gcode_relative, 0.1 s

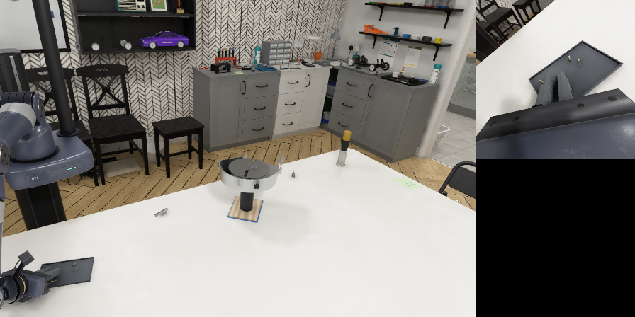R 482 -88 18, -52 69 -50, 79 61 1, 12. Base. Camera 1326 -155 776, -65 61 -46, 66 75 5

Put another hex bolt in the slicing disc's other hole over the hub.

G4 P0
